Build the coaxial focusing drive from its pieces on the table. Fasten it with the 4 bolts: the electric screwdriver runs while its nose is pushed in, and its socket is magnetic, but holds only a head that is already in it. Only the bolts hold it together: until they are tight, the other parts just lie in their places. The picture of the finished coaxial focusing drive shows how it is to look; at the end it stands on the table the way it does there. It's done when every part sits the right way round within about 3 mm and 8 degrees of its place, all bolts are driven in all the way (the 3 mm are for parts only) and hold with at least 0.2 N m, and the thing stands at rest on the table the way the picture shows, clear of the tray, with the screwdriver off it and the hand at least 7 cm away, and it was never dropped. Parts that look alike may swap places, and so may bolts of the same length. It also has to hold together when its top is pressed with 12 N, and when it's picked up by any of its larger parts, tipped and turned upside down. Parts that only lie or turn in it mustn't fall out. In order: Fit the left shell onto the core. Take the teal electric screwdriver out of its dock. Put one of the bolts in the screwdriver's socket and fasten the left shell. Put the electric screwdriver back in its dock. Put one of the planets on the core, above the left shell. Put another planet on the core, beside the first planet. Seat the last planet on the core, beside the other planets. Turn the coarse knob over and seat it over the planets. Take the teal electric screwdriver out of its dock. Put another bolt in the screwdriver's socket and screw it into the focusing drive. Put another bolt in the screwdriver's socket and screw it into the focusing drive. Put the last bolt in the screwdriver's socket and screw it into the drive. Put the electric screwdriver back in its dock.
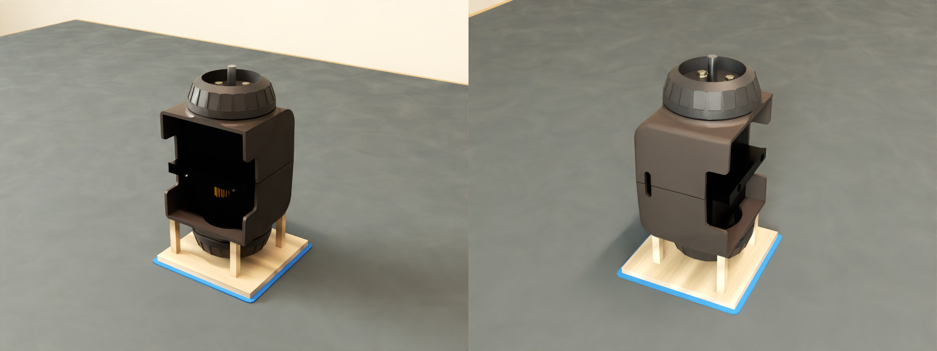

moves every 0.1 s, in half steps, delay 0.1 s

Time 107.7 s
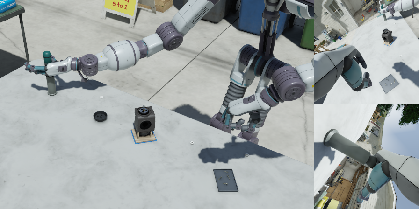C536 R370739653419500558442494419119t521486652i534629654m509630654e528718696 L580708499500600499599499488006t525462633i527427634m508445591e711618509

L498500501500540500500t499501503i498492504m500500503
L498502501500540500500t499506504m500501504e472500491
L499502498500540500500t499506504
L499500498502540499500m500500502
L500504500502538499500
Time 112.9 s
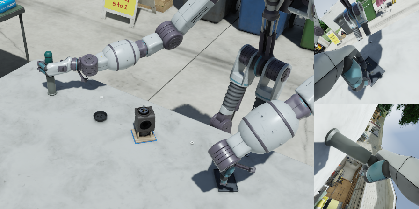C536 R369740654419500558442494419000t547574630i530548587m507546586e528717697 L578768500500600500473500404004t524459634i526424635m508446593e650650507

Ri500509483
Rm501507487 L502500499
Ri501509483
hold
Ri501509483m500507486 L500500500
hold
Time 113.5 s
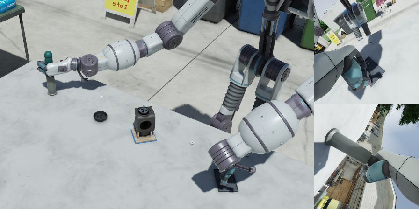C536 R369740654419500558442494419000t547573630i529547587m508546585e528717696 L579768500500600500473500404004t524459634i526424635m508446593e651650507

hold
Ri501509483
Ri501509482
hold
hold
Rt499507496
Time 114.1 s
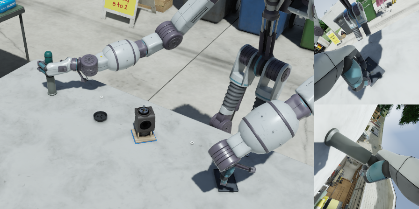C536 R369740654419500558442494419000t547573630i529547586m508546585e528717696 L578768500500600500473500404004t524459634i526424635m508446593e651650507

hold
hold
Rt499504498m501507487
Ri500509482
hold
hold
hold
hold
hold
Ri501509482m500507488
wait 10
Ri501509481
hold
Rt499504498 L500504500
L500518500500496500500
L499532498500492500500e487516506
L501534497
L498526496
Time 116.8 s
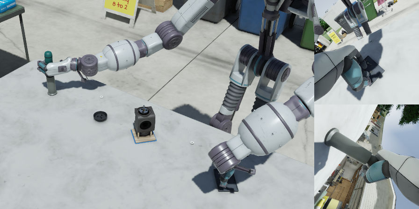C536 R369740654419500559442494419000t547573630i529547586m508546585e528717696 L579771500500600500476500403004t524459634i526424635m508446593e649652507

L501518497500500500500
L502514499
L502508499
L502506499
Ri500509482m500508489
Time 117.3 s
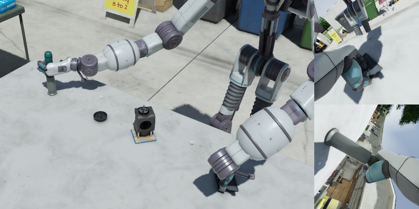C536 R369740654419500559442494419000t547573630i529546586m508546585e528717696 L578776499500600500476500403004t524459634i526424635m508446593e647655509

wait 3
Ri501509482
hold
hold
Rm501508488
hold
hold
Li500501500
hold
L500502500
L500504500
Lt500497499i500502500
Lm500500499
Lt501496498i501503499m500500496
Lt501495498i501504498
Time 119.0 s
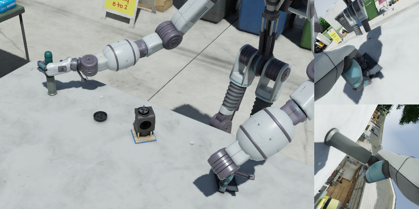C536 R369740654419500559441494419000t547573630i529547586m508546585e528717696 L578776499500600500476500403001t524457633i527427635m508446593e647655509

R500500500500500500500 L500500500m500500496
Lt500497499i500503499m500500496
Lt500498500i500502500m500500496
Lt500498500m500500496
R502500499 Lm500500496
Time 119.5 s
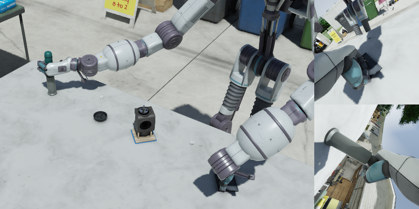C536 R369739654419499559441494419000t547573630i529546586m508546585e527717696 L579776499500600500476500403000t525452631i528432633m508446586e647655509

Lt499505502i499495502m500500507
hold
Rm500508489 Li499496502
Lm500500503
Lt500498501i500501501m500500502
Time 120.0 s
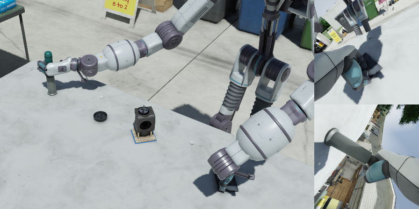C536 R369739654419499559441494419000t547573630i529546586m508546585e528717696 L578776499500600500476500403000t524456633i527427635m508446592e647655509

L501504502t500494500i500504500
Li500505500
L503506501t500495500i500504501
Lt500497500i500504501
Lt500500499i500501500m500500499
L502504499t501497498i501502499m500500497
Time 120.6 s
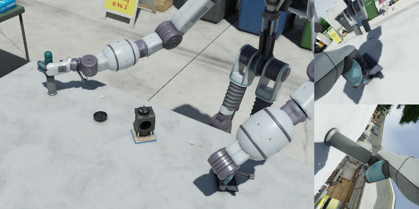C536 R369739654419499559441493419000t547573630i529546586m508546585e527716696 L578776500500600500476500403000t524450634i527433635m508446593e648655509

L502502499m500501496
L500496500m500500496
L500488500m500500496
L499482498i500502499m500500497
Ri501509483 L501480497i500503499m500500497
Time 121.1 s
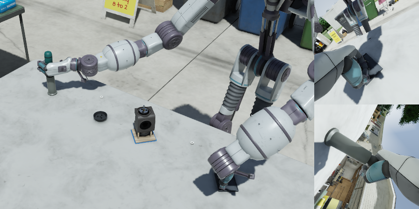C536 R369740654419500559441494419000t547573630i529546586m508546585e528717696 L579775500500600500476500403000t524449633i528433635m509446588e648655508

L502480499m500499497
L503480501t500497498i500504498m500500497
L500480500t501496498i501504498m500500497
L500486500i501504498m500500497
Lm500499497
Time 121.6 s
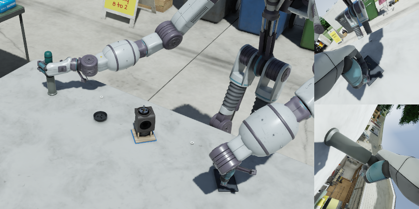C536 R369739654419499559441494419000t547573630i529546586m508546585e528717696 L579770499500600500476500403000t524450633i528434635m509446583e651652507

Lm500499497
Lm500499498
hold
hold
hold
hold
Rm500507488
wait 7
Rm501508489
hold
hold
hold
Lt500496498
hold
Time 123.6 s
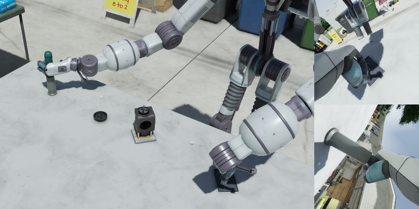C536 R369739654419499559441494419000t547573630i529546586m508546585e528717696 L579769499500600500476500403000t524450633i528434635m509444579e651651507

hold
hold
Ri500510483
Rm500508489
hold
hold
hold
hold
Ri501510483
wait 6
R500480500 L500492500i501504497
R500454500 L501480502e503482496
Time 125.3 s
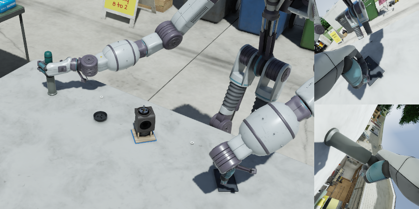C536 R369739654419499559441494419000t547573630i529546586m508546585e528717696 L579769499500600500476500403000t524450633i528434635m509444579e651651507

R500422500 L495462503500492500500
R503406501 L487448506501482497500i500504498
R503404501 L484444512502472495500
R501402497 L475438514502464495500e524468489
R505398487 L469432510501460497500
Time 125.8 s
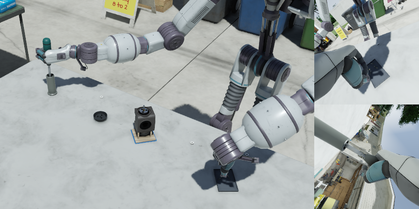C536 R370720654419499559442494419000t547573630i529546586m508546585e530718697 L576758501503600500490500400000t524449633i528434635m509444579e654646506

R521410475499496498500i501510483 L468432508501460497500
R541432456499490498500 L469432510503460496500e523466493
R558454444500484500500 L472432511502460495500
R570478432500482500500 L471434514502460495500t501496499
R577494429499480498500 L469438514501460497500
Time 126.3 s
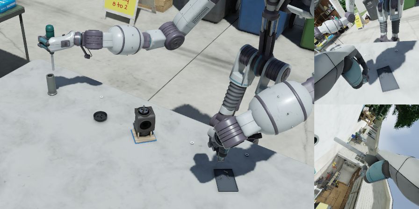C536 R378702644414499552448494415000t547573630i529546586m508546585e531719700 L568741504507600502525500403000t524449633i528434635m509444579e660636503

R580500430499480498500 L467446511503462496500e520472495
R578500435497480499500 L468460513505464496500t501498499i501503498
R573498435499482498500i502510484 L470476512507466492500m500500502
R569490435499482498500 L476484509509466491500m500501503
R569488430500480500500e507502521 L477488507511466490500m500501503e495496503
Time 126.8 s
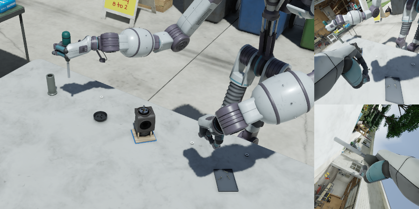C536 R397701626407499537463495407000t547573630i529546586m508546585e538725705 L560730507511599508555501416000t524449633i528434635m509445580e663631502

R573494430499480498500m500508488 L477496507513464490500m500500503
R574494432499480498500i501510484 L475496507515464489500m500500502
R575496434499482498500 L476498509515464489500e492502502
R573496435499482498500 L476500509515464489500
R573492433499480498500 L475498507513464490500i500503498
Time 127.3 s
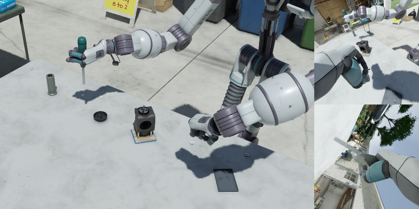C536 R416700608402499521479495402000t547573630i529546586m508546585e541726709 L554729510516596524578502438000t524449633i528434635m509445584e661631503

R573492433499480498500 L477502507513464490500
R573496429499480498500i501510484 L477504508515464489500e506520499
R573496429499480498500 L476502509515464491500
R573500429501480497500 L475504507518466492500
R573496430499480498500 L472500506522468494500e506536504
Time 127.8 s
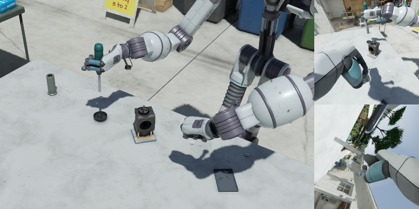C536 R434699589400499504496495400000t547573630i529546586m508546585e543727709 L548729513516590541594499465000t524449633i528434635m509445584e661634503

R573494430499480498500 L473502508525470497500e512558507
R574498432501480497500 L478508510528472498500e518572509
R573494433501480497500 L478504506530472499500e518572511
R570498432498480496500 L478506506530472499500e518572514
R569502430499480498500 L478508510530472499500e519570518
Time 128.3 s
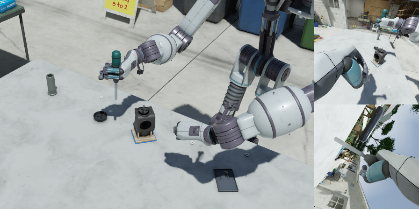C536 R453698571401500487513495401000t547573630i529546586m508546585e543727706 L540729515506577564600501490000t524449633i528434635m509445584e663647505

R569498426501480497500m501508489 L478506510529472500500e520568519
R567494427501480497500i500510484 L478506510530472499500
R567492427501480497500 L479510512530472499500e520560519
R566492429501480497500 L479510512530472499500e524566522
R569490430501480497500i501510484 L480516509531472501500e520574528
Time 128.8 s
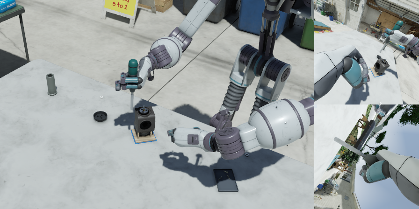C536 R470697552404500471529496404000t547573630i529547586m508546585e541726699 L534729519490558581599498514000t524449633i528434635m509445584e667662509

R571492429499478498500m500508489 L476514509531476505500e511574533
R573494429499478498500 L473520513533478509500e502584541
R572498431501480497500 L473526517535482513500e495596551
R562494440501482497500 L473528517537482514500e491604561
R549492453501486497500 L473530517535482514500e488604569
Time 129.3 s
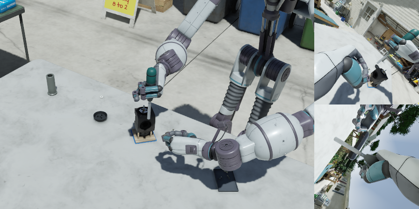C536 R488696533411500455545495411000t547573630i529546586m508546585e539724691 L527733522471532590595497531000t524449633i528434635m509445584e668682518

R528498474 L473532517535482514500e483604576
R511498490501496497500 L471530518535482514500e474600583
L471530518536484512500e471592584
L473528522535484513500e470582582
L474522525529486511500e474568576
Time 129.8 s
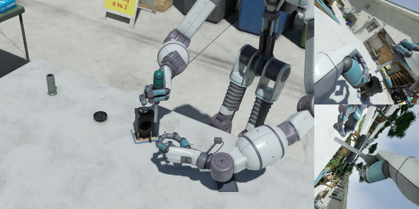C536 R494695528413500451549495413000t547573630i529546586m508546585e537722687 L519739525456500590590495544000t524449633i528434635m509445584e663707536

L475514527522488510500e476554566
L473500532511494506500e479540554
L472496544505498502500e485532544
L474488543
L478486534
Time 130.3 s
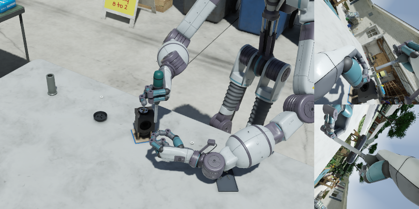C536 R493695528413500451549495413000t547573630i529546586m508546585e537722687 L512740533451486586587493549000t524449633i528434635m509445584e658719552

L490492520
hold
hold
hold
hold
R500498500
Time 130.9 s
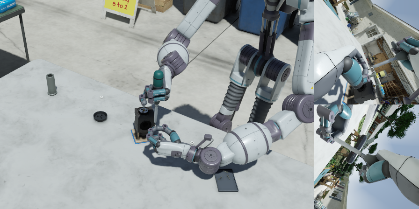C536 R493695528413500451549495413000t547573630i529546586m508546585e537722687 L510739537451486586587493549000t524449633i528434635m509445584e657721554

hold
hold
hold
hold
hold
hold
hold
hold
hold
Ri502510484
hold
hold
Ri501510484
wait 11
Ri501510484
Rm500508489
hold
hold
hold
hold
hold
Ri500510485
hold
hold
hold
hold
Ri501510484
hold
hold
hold
hold
hold
hold
hold
L499494498498500501500
Ri502510485 L499490498497500504500
L498486496495500504500
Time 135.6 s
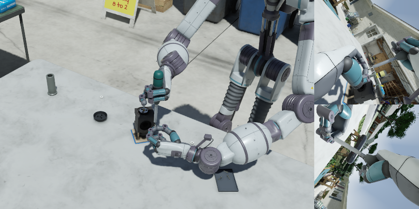C536 R493695528413500451549495413000t547573630i529547586m507546585e537722687 L510739537451486586587494549000t524449633i528434635m509445584e657721554

L499488498
hold
hold
hold
Ri501510484
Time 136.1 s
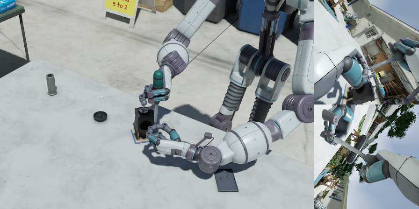C536 R493695528413500451549495413000t547573630i529547586m508546585e537722687 L510736536451487586587496549000t524449633i528434635m509445584e657720553

L500498500
hold
hold
hold
hold
hold
hold
hold
hold
hold
Ri501510484
hold
hold
hold
hold
hold
hold
hold
hold
hold
Lt500498499
Ri500510484
Rm501508489
hold
hold
hold
Ri501510484
Rm500508489
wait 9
Ri502510484
L502498499
L502496499
L500494500
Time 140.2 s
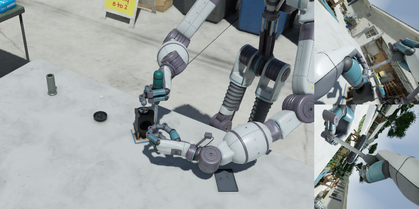C536 R493695528413500451549495413000t547573630i529547586m508546585e537722687 L510736536451487586587496549000t524449633i528434635m509445584e657720553

hold
L501496502
L501496502
Ri501510484 L501494502
hold
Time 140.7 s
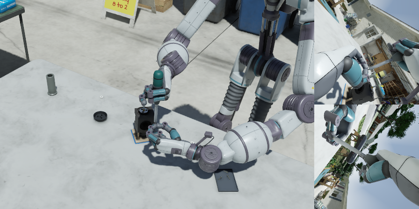C536 R493695528413500451549495413000t547573630i529546586m508546585e537722687 L510735536451487586587496549000t524449633i528434635m509445584e658720553

L501494502
L501492502
L500490500
L500492500
L499492498
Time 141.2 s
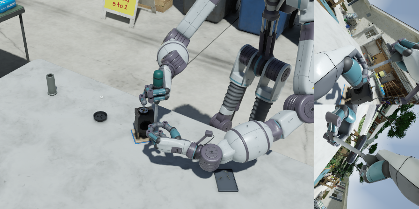C536 R493695528413501450549495413000t547573630i529546586m508546585e536722687 L510734536451487586587496549000t524449633i528434635m509445584e658720553

L500490500
L498488501
hold
L498490501
L500490500
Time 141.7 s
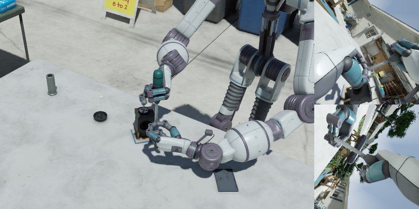C536 R493695528413502451549495413000t547573630i529547586m508546585e536722687 L510733537451487586587496549000t523449633i528434635m509445584e659720552

L500492500498500501500
hold
hold
hold
L500498500
L500502500
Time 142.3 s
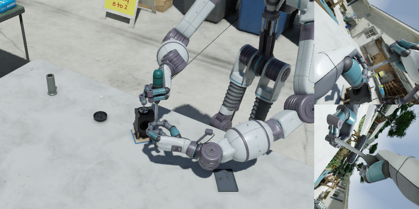C536 R493695528413502451549495413000t547573630i529547586m508546585e536722687 L510732537451487586587497549000t523449633i528434635m509445584e659720552

Ri501510484 L499504498
L501506497
hold
hold
hold
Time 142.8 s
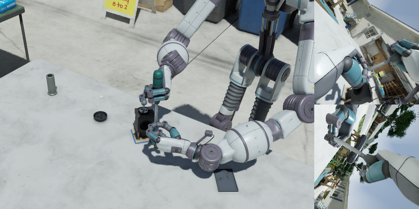C536 R493695528413502451549495413000t547573630i529547586m508546585e537722687 L510733536451487586587497549000t523449633i528434635m509445584e658720553

hold
hold
L500500500t503498499
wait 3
L502498499501500497500
L502498499500500491500
L502498499500500485500
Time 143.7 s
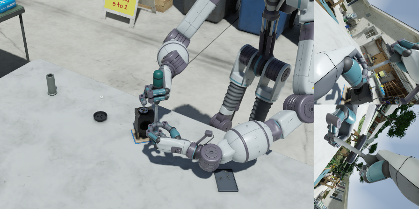C536 R493695528413501451549495413000t547573630i529547586m508546585e537722687 L510733536451487586587496549000t523449633i528434635m509445584e658720552

L502496499500500480500
L503496501500500480500
L503496501500498480500
L503496501500498482500
L503494501
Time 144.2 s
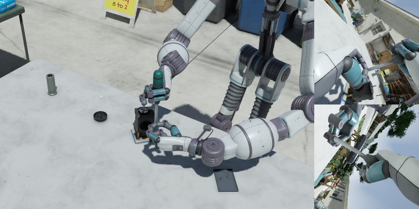C536 R493695528413501451549495413000t547573630i529547586m508546585e537722687 L510733536450494586586483549000t523449633i528434635m509445584e664715545

L503492501
L500492500
L499490498
L499488498
L500490500
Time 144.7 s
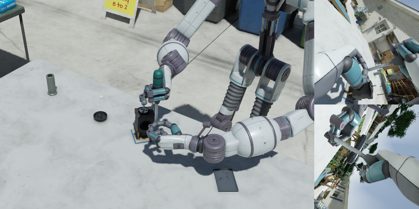C536 R493695528413502451549495413000t547573630i529547586m508546585e536722687 L510732536449496586584479549000t522449633i528434635m509445584e666713543

L500492500
hold
hold
L500496500
L500500500
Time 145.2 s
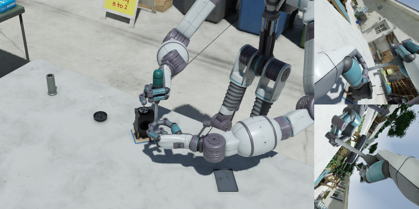C536 R493695528413502451549495413000t547573630i529547586m508546585e536722686 L510732536449496586584479549000t524450633i528433635m509445584e666713542

L500504500t502497499i501504498m500500499
L500506500m500500498
L500506500t501496498
Li501503499
Lm500500501
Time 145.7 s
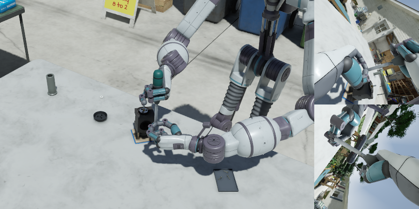C536 R493695528413502451549495413000t547573630i529547586m508546585e537722687 L510733536449496586584479549000t524449633i528434635m509445582e665713543

Lt501497498
Li500503498
Lm500500501
hold
hold
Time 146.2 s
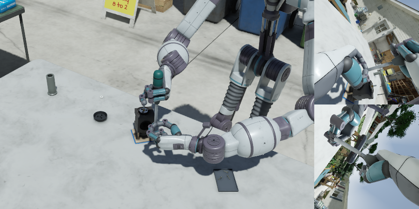C536 R493695528413501451549495413000t547573630i529547586m508546585e537722687 L510733536449497586584479549000t524449633i528434635m509445583e665713543

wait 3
L500500500
L500504500m500500499
L502508499t501497499
L502510499
L502512499i500502499e497498499
L500512500t500498499
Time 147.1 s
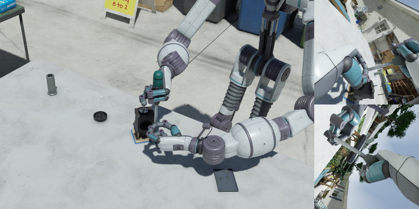C536 R493696528413500451549495413000t547573630i529547586m508546585e538723687 L510735536449497586584479549000t524450633i528434635m509445583e665714544

Lm500500501
hold
hold
Lm500500501
hold
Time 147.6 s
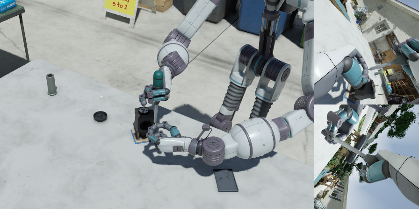C536 R493695528413500451549495413000t547573630i529547586m508546585e538723687 L510736536449497586584479549000t524450633i528434635m509445584e664713544

Lm500500501
hold
hold
L502500499
Lt500499500i500501500
Lt500501500i500499500
